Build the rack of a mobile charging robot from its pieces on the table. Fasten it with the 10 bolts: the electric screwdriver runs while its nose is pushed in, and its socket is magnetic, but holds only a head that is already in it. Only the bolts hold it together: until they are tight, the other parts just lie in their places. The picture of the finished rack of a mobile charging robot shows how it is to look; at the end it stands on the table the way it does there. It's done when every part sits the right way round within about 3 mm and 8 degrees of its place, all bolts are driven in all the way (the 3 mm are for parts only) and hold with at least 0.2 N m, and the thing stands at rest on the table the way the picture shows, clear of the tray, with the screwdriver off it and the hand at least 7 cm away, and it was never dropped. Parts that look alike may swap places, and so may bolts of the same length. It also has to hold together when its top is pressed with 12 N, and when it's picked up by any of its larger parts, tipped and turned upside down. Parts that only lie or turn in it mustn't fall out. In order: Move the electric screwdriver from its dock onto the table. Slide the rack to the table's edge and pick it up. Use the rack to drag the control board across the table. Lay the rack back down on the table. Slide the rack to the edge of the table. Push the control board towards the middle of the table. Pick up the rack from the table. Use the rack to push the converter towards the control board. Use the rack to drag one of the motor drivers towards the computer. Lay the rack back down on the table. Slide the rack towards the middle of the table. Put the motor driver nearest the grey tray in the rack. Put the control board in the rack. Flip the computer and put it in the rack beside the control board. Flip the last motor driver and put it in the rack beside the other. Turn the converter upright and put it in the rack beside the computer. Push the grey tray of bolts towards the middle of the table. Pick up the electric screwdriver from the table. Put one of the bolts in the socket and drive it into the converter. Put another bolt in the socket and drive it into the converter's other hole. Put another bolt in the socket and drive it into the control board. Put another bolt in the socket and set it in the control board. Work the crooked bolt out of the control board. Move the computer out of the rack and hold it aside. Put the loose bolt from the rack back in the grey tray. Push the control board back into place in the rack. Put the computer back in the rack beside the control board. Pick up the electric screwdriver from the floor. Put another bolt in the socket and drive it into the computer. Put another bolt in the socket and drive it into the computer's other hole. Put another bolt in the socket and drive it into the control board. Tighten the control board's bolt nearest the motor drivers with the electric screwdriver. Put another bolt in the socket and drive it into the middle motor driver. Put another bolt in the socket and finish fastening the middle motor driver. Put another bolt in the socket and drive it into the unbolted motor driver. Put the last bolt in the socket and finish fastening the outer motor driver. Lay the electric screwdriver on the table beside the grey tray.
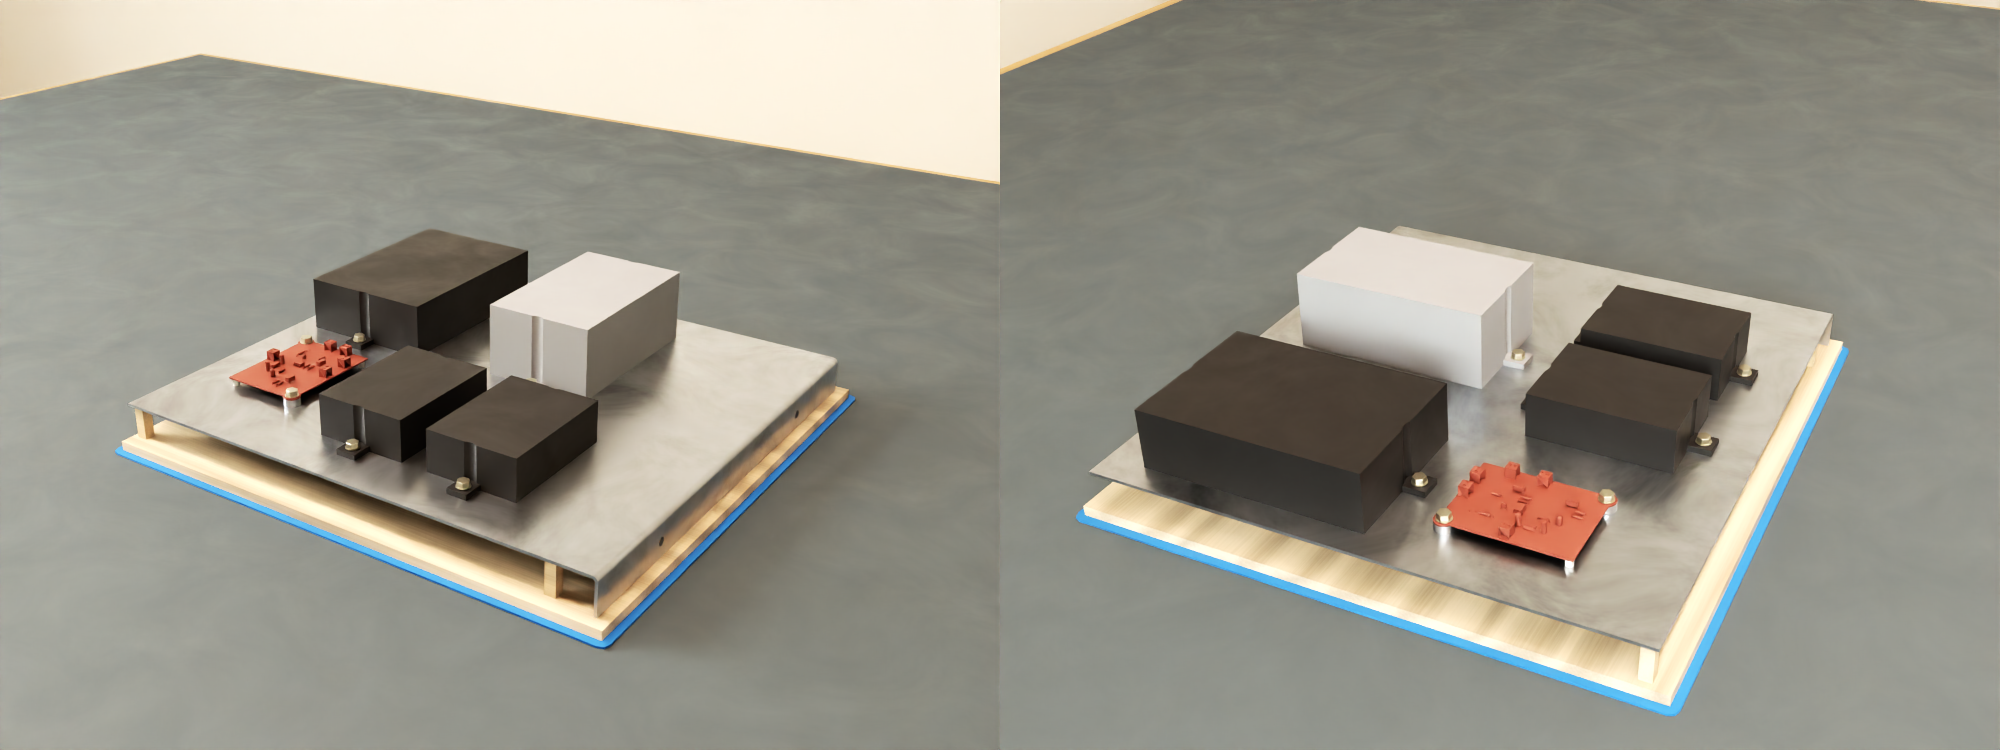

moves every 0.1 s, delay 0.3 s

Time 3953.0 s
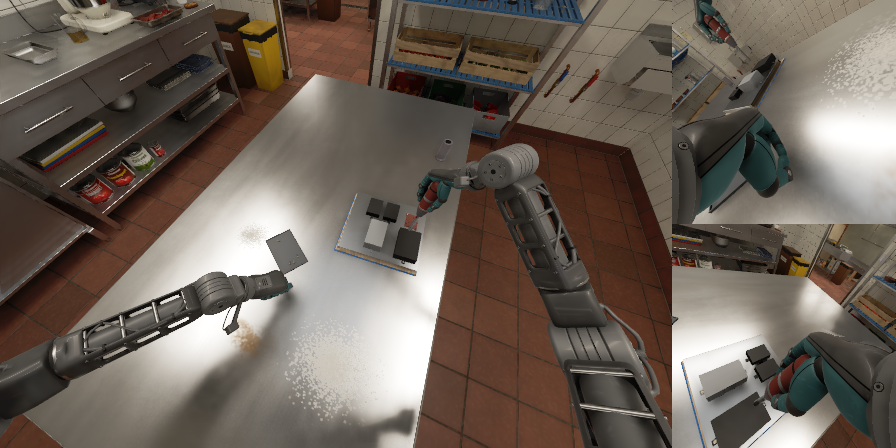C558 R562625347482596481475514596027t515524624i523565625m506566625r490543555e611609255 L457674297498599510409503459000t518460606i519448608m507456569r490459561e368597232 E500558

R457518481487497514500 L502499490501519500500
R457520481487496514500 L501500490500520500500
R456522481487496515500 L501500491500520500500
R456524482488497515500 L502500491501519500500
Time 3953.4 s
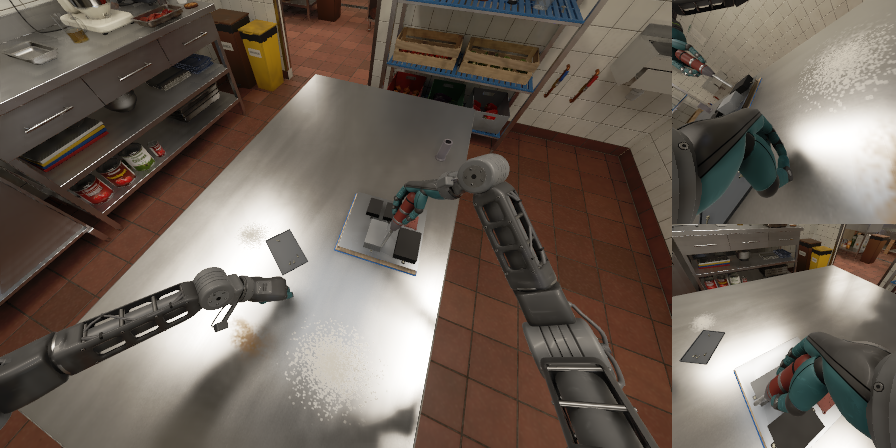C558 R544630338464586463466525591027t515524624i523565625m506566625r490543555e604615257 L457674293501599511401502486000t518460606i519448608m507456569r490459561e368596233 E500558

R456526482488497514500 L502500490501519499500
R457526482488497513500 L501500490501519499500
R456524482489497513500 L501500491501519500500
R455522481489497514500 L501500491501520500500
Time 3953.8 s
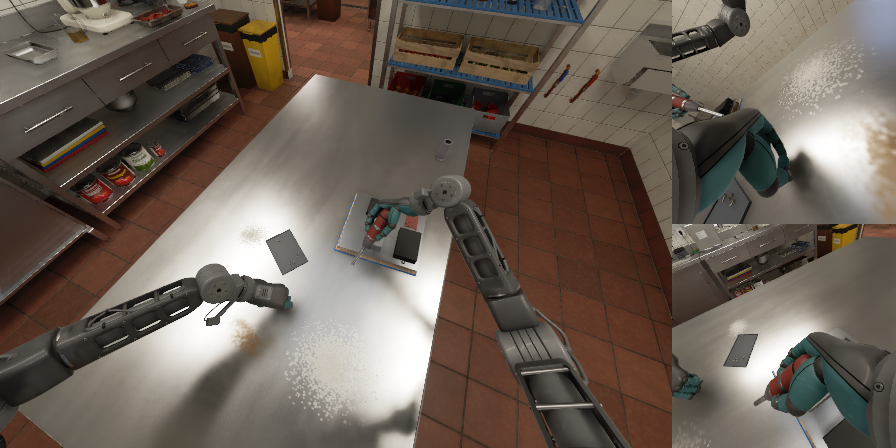C558 R525639330450568447455532583027t514524624i523565625m506566625r490543555e595623255 L458674288504599512401502513000t518460606i519448608m507456569r490459561e368596235 E500558

R453520479488497514500 L502500490500520500500
R454520479489497513500 L501500490500519500500
R457523480491497510500e482508496 L501501491500518500500e505501510
R463526481494498508500m500484493e489505496 L501502492501517500500
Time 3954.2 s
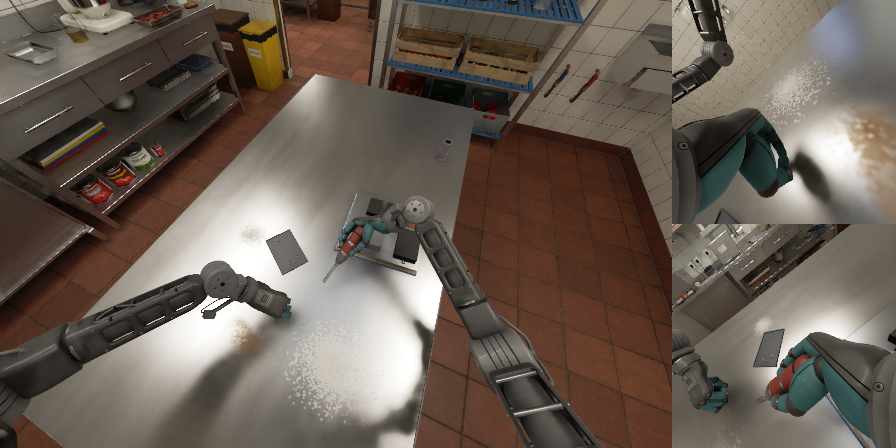C558 R506648321442548434445536575027t514524624i523565625m506566625r490543555e584630252 L459674284508599511409503541000t518460606i519448608m507456569r490459561e370598237 E500558

R472525484496499504500t504531489 L501503494501513500500
R478522484498500502500 L501505495500508500500i500502498
R484518486 L500509497
R488513488 L501510499500501501500
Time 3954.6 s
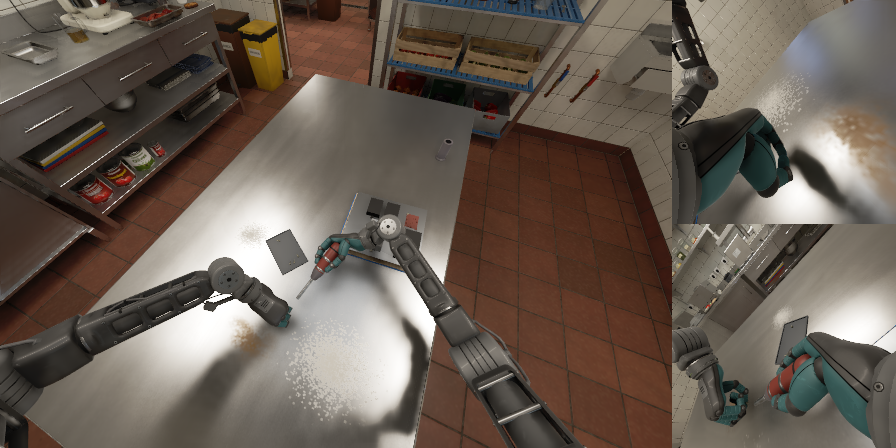C558 R489657312439531427437536569027t514524624i523565625m506566625r490543555e575634250 L459674281511599510422502562000t518460606i519448608m507456569r490459561e372598240 E500558

R494506493 L501507499
Lt499499500
hold
hold
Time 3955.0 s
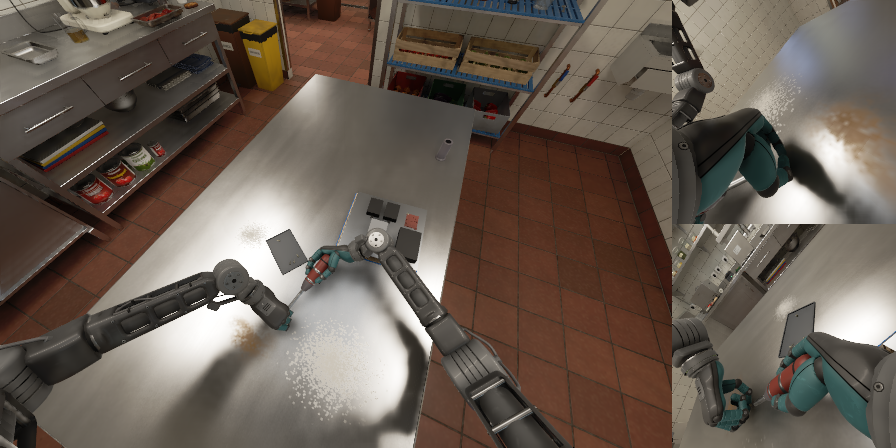C558 R483664307439530427437537568027t514524624i523565625m507566625r490543555e572636247 L460678280511599510425502566000t518460606i519447608m507456569r490459561e373600241 E500558

hold
Rt505531489 Lt500499500
hold
hold
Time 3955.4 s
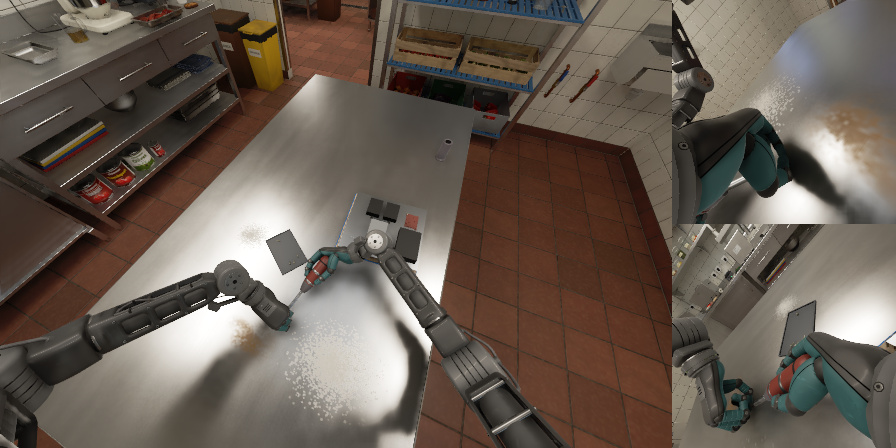C558 R483664306439530427437537568027t514524624i523565625m507566625r490543555e572637246 L459678279511599510425502566000t517460606i519447608m507456569r490459561e373600241 E500558

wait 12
Li500502499
hold
Lt500498499
hold
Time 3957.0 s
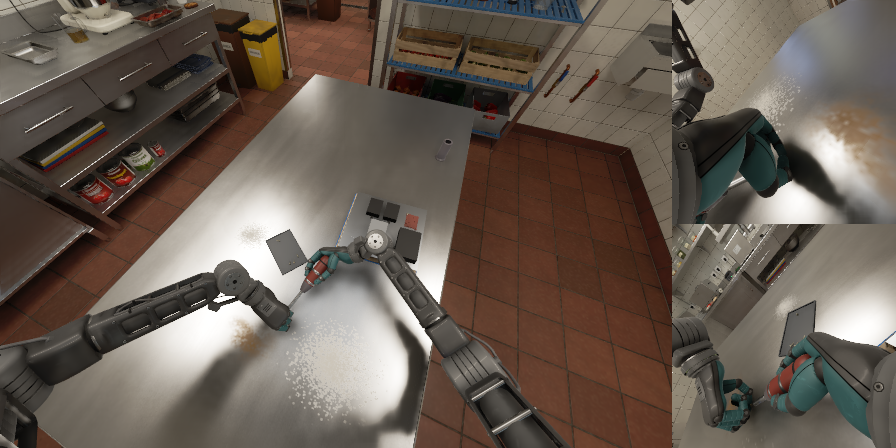C558 R483664307439530427437537568027t515524624i523565625m507566625r490543555e572637246 L460678279511599510425502566000t517460606i519447608m507456569r490459561e373600241 E500558

hold
hold
hold
hold
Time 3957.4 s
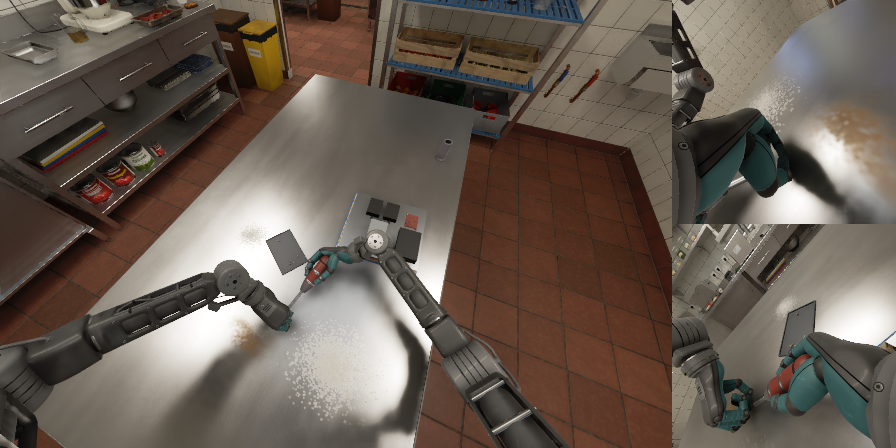C558 R483664307439530427437537568027t515524624i523565625m507566625r490543555e572637246 L460678279511599510425502566000t517460606i519447608m507456569r490459561e373600241 E500558

hold
hold
hold
hold
hold
hold
hold
hold
hold
Ri498486496
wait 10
R499500500
R497502498
R495503495
R494503493
R495502494
R497501497 L500500501
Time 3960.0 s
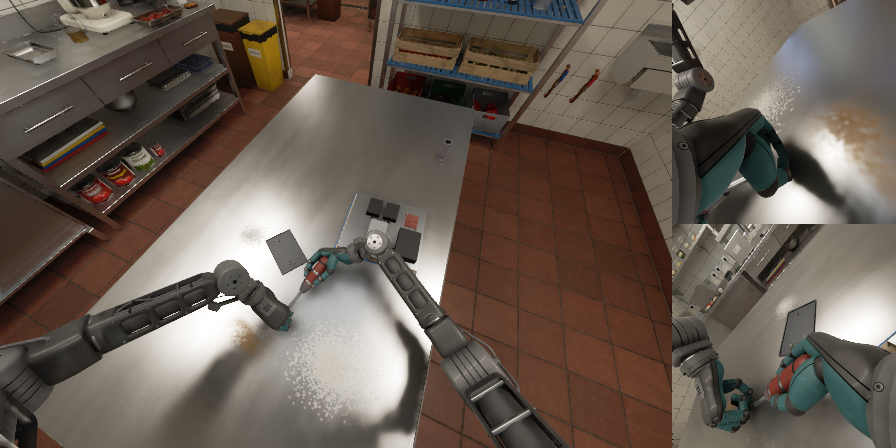C558 R482665306439530427437537568027t515524624i523565625m507566625r490543555e571637246 L460678279511599510425502566000t517460606i519447608m507456569r490459561e373600241 E500558

hold
hold
hold
hold
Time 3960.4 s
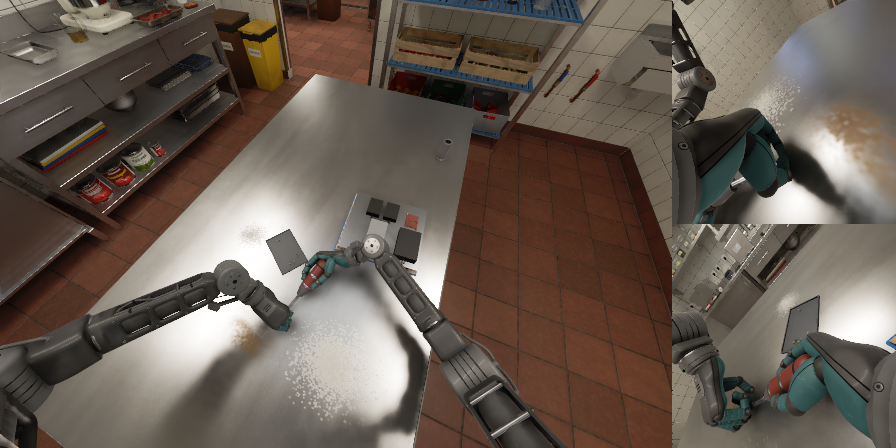C558 R480666304439530427437537568027t515524624i523565625m507566625r490543555e571638245 L459678279511599510425502566000t517460606i519447608m507456569r490459561e374600241 E500558

hold
Lt501498499
L500499500t501496498i501504498
Lt501494497i501506497m500500498r500499498
L500500500m500500497r500500497
Li501506496r500499497
Lm500500497r500499497
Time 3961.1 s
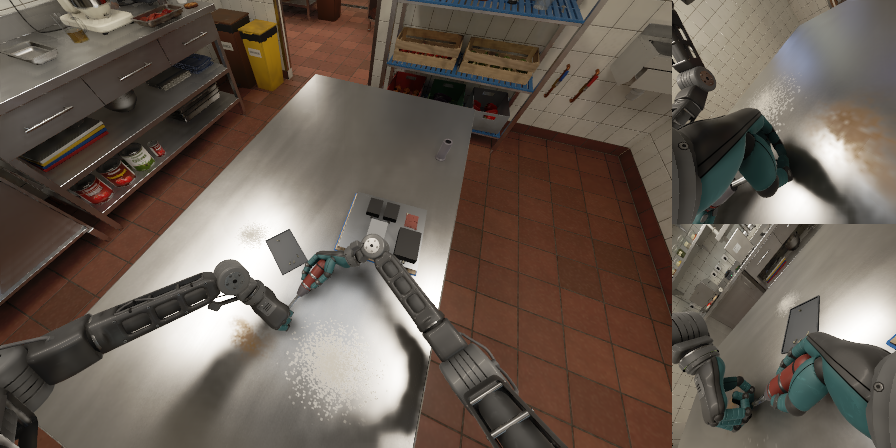C558 R480666304439530427437537568027t515524624i523565625m507566625r490543555e571638245 L460678280511599510425502566000t518460606i519447608m507456569r490459561e374600241 E500558

hold
Lm500499498
hold
hold
Lm500500499
